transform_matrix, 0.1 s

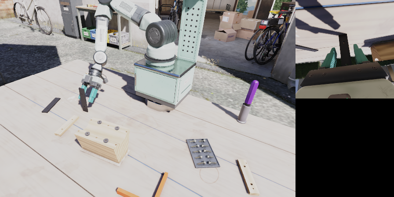R 297 -289 70, 67 10 -74, -14 99 0, 54. Camera 817 419 596, -72 -45 -53, -55 84 2
matrix: -0.731 -0.142 0.668 0.297 -0.104 0.990 0.098 -0.289 -0.675 0.002 -0.738 0.070; gripper: 0.054

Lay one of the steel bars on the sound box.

matrix: -0.829 -0.143 0.540 0.300 -0.121 0.990 0.075 -0.289 -0.545 -0.003 -0.838 0.071
